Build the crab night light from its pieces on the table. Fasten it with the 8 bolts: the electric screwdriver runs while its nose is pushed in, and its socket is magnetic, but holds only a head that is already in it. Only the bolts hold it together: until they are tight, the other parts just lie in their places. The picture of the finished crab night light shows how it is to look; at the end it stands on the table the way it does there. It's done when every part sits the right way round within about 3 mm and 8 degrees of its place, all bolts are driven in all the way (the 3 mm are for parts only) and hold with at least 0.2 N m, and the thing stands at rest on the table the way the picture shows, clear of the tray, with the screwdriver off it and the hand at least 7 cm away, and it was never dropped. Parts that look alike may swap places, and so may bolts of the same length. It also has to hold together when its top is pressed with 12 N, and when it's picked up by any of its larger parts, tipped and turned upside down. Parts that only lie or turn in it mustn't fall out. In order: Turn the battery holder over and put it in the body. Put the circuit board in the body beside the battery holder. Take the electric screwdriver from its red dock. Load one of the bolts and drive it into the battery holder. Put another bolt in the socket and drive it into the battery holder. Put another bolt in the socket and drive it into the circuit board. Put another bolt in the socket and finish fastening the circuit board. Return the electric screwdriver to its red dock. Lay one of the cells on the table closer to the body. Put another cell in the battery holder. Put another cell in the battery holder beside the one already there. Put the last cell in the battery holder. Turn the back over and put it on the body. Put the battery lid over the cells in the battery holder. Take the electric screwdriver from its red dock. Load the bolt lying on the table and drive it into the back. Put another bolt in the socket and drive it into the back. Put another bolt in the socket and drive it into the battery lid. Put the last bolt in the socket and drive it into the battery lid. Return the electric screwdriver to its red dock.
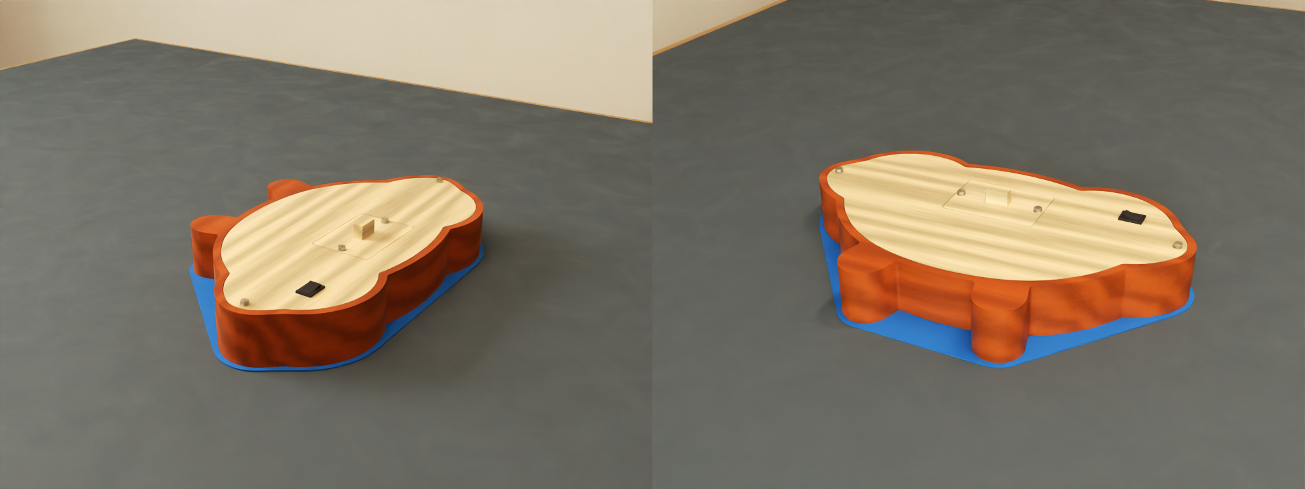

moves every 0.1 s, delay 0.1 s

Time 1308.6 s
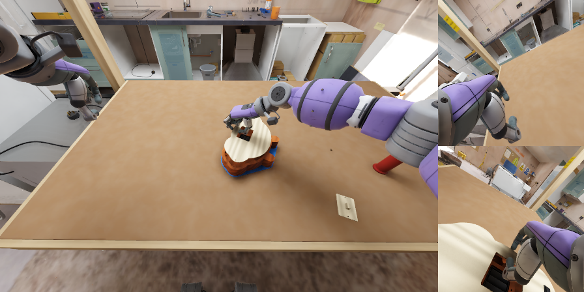C550 R513604356488599504409487540010t517529607i518563608m506544569r490541561e584541289 L424555322499600500535500406024t516480606i517426608m507456574r490460566e377516248 E500550

R499508500501500495500
R500508499502500495500
R500507499501500495500
hold
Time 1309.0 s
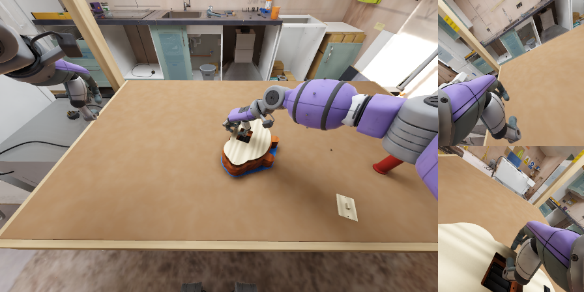C550 R513607356495600506408493540010t517529607i518563608m506544569r490541561e582540290 L424555322499600500535500406024t516480606i517426608m507456574r490460566e377516248 E500550

hold
hold
hold
R500500500
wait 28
R499504500501501500500
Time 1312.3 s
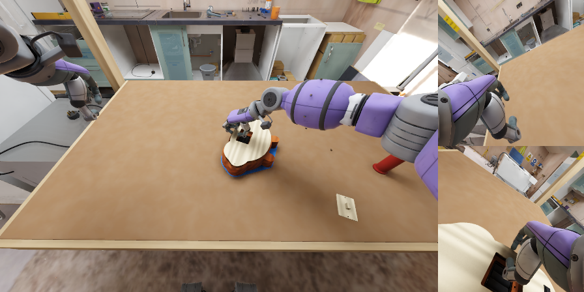C550 R513609356499600507408496540010t517529607i518563608m506544569r490541561e581539290 L424555322499600500535500406024t516480606i517426608m507456574r490460566e377516248 E500550

R498507500501501501500
R498507499
R500505499
R500503499
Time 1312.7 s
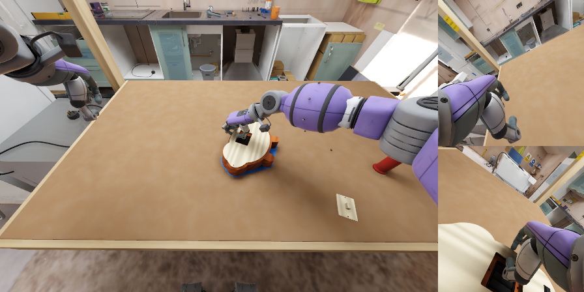C550 R513611356498600508409495540010t517529607i518563608m506544569r490541561e581541290 L424555322499600500535500406024t516480606i517426608m507456574r490460566e377516248 E500550

R500502500
R500502500
hold
R501501500
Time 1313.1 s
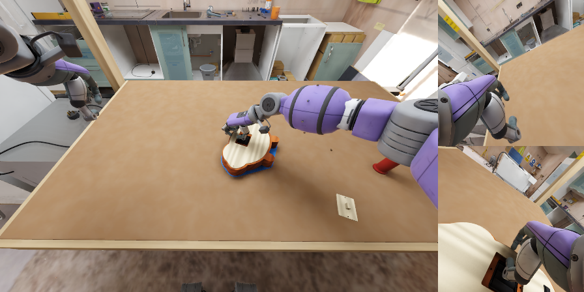C550 R513612356498600507409495540010t517529607i518564608m506544569r490541561e581541290 L424555322499600500535500406024t516480606i517426608m507456574r490460566e377516248 E500550

R501501501
hold
R501501501
hold
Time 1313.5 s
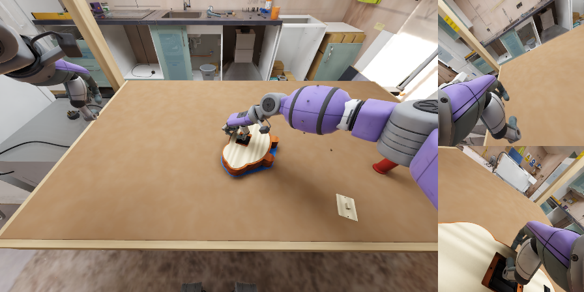C550 R513612356498600508409495540010t517529607i518564608m506544569r490541561e581542290 L424555322499600500535500406024t516480606i517426608m507456574r490460566e377516248 E500550

R501501502
R501501501e499497501
R501501500
R500501499
hold
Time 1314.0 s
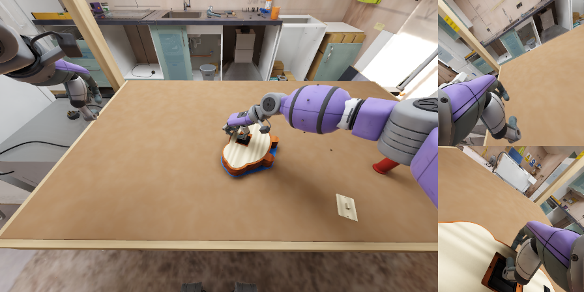C550 R513613356498600508409495540010t517529607i518564608m506544569r490541561e581541290 L424555322499600500535500406024t516480606i517426608m507456574r490460566e377516248 E500550

R500501499
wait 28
Ri501495499
hold
hold
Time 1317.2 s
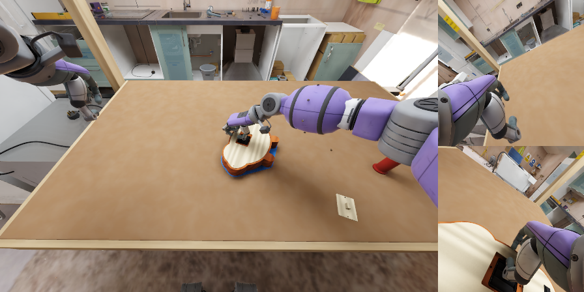C550 R513613356498600508409495540010t517529607i518564608m506544569r490541561e581541290 L424555322499600500535500406024t516480606i517426608m507456574r490460566e377516248 E500550

hold
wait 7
R500501500500499500500
hold
Ri500495498
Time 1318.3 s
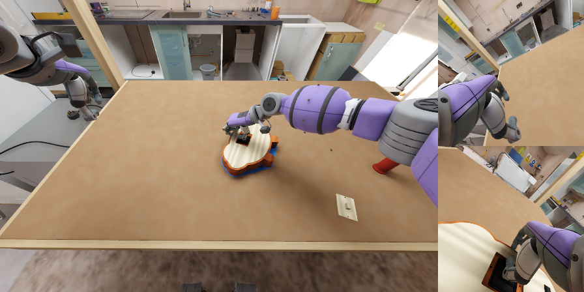C550 R513612356498600508408495540010t517529607i518564608m506544569r490541561e581541290 L424555322499600500535500406024t516480606i517426608m507456574r490460566e377516248 E500550

hold
hold
Rt500503498
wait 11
Ri501496499
Rt500501499i500498499
Rt500499500i500501500
hold
Rt500497500i500502500
Rt500497500i500503500
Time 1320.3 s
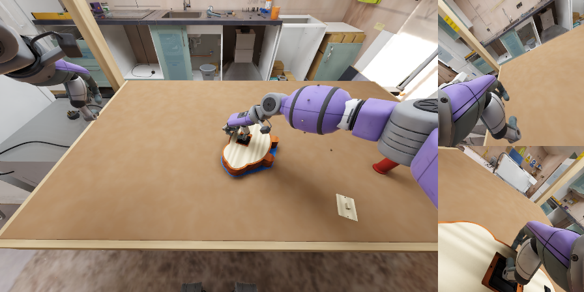C550 R513613356498600507408495540011t517528607i518564608m506544569r490541561e581541290 L424555322499600500535500406024t516480606i517426608m507456574r490460566e377516248 E500550

Rt499494500i499507500m500500501
Rt500496500i499507500m500500503r500499503
Rt500498500i499506501m500500504r500499504
Rm500500504r500499504
